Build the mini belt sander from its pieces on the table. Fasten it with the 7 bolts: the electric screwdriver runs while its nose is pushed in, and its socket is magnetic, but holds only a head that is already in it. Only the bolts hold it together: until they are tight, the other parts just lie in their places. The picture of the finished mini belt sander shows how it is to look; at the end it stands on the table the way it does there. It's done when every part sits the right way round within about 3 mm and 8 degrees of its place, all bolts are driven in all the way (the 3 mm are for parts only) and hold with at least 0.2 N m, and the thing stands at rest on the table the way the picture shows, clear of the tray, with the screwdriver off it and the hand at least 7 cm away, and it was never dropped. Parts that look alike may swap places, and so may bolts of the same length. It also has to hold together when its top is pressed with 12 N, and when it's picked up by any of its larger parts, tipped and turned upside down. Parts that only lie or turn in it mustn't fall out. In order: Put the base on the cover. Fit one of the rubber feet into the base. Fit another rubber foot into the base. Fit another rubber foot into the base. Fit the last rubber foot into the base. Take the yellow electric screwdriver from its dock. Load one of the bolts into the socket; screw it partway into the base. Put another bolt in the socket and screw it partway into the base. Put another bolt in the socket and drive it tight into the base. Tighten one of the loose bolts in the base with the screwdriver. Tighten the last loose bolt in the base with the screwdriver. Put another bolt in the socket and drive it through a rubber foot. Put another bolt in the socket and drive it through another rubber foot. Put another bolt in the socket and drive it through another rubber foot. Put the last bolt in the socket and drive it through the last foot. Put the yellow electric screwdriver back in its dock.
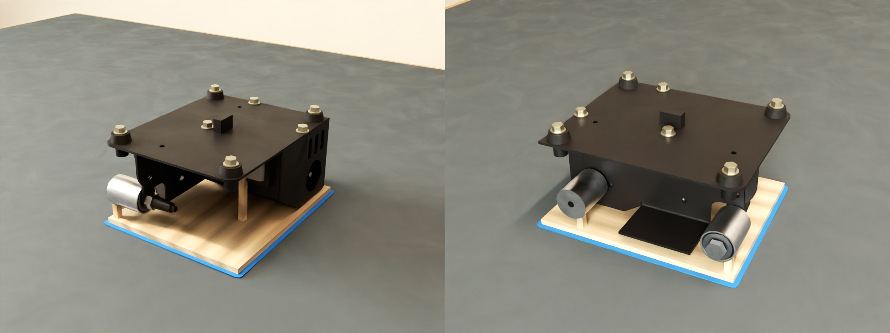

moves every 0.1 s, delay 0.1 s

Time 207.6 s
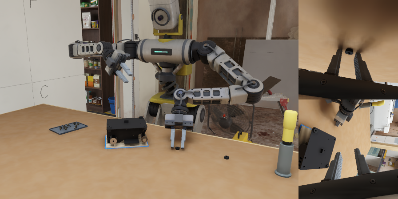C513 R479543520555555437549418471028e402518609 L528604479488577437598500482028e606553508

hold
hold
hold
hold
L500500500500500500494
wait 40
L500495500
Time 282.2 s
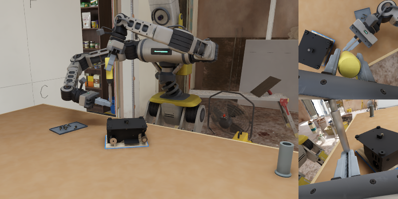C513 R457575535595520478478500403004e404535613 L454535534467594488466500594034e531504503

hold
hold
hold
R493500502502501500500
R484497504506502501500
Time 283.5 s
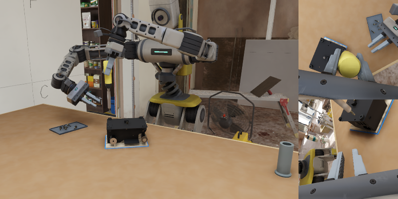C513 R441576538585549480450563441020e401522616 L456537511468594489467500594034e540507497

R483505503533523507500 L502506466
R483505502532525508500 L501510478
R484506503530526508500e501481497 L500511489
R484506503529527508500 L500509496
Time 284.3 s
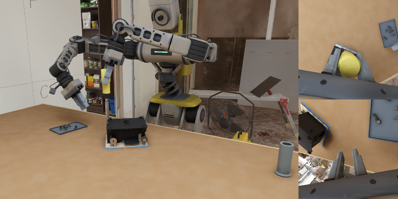C513 R426581541555582487436552556020e402509615 L457544495467594489467500594034e544511495

R483507503520534510500
R483507503519535511500e501498498
R483506503517536511500 Le501496500
R482508503515537512500e500500497
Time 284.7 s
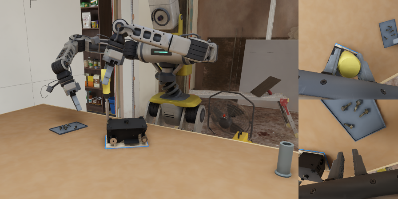C513 R418584542535593491469520593020e402508614 L457544495467594489466500594034e544511495

R482509502512537512500
R482512503511538512500e500505496
R483513503508536513500
R485516503506534512500
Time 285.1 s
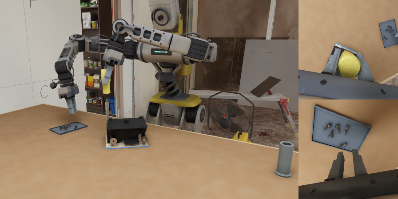C513 R410588543515599496523500597020e402509613 L457544495468594489466500594034e544511495

R490517502503525509500
R495518501502513505500e500509494
R498516501501505502500
R499512500e499511499
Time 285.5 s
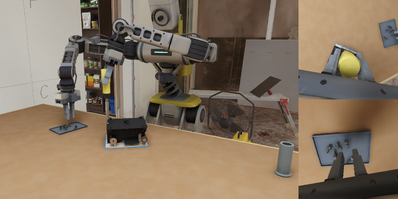C513 R406596544500600500557500582020e402511609 L457544495467594489466500594034e544511495

R500507500
hold
hold
R500500500
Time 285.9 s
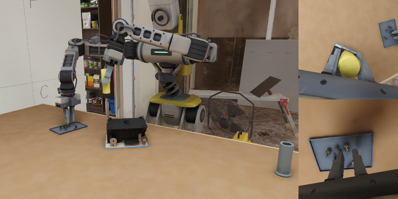C513 R406599544500600500558500582020e402513609 L457543495467594489467500594034e544511495

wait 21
R500500500500500500490
L500500500
L500501500
L500502500
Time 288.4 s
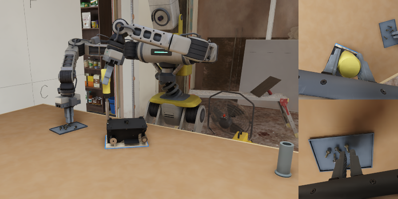C513 R406599544500600500558500582009e402514609 L457544495467594489466500594034e544511495

hold
R500505500 L501501500
R500510500500500499500 L501502500
R500510500 L500503499
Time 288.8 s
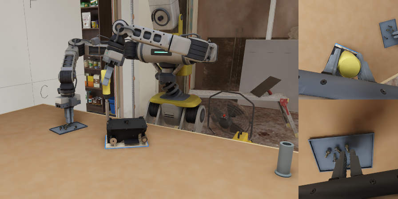C513 R406600544500600500558500582009e402514609 L457544495467594489467500594034e544511495

R500507500 L500503499
R499504501
R498502501
R498501501
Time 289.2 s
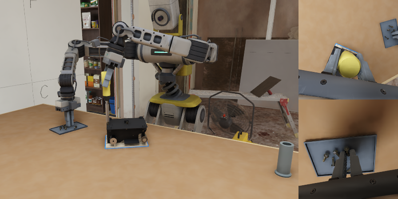C513 R405604544501600500558499582009e402515608 L457546495467594489466500594034e544512495

R499501501
R499502501
R500503500
R500502500
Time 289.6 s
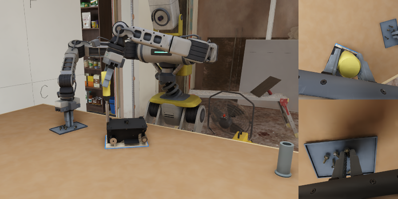C513 R405604545501600500558499582009e402516608 L457546495467594489466500594034e544512495

R500501500
R500501500499500500491
hold
hold
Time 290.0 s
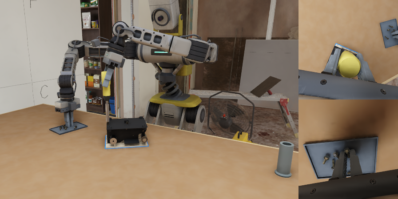C513 R405605544501600500558500582003e402516608 L457546495467594489466500594034e544512495

hold
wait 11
R500499501 L500500500
R500492500 L500503501
R502484499500498499500 L500505501
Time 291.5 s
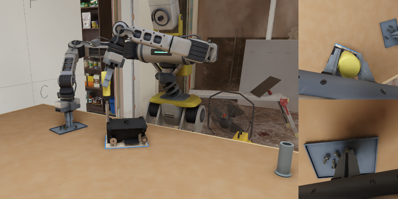C513 R405605545501600499558500582004e402516609 L457546495467594489466500594034e544512495

R506476498499492497500 L501506500
R511474498497483494500 L501507500
R516477497493473491500 L500507500
R519483496490466488500 L500508500
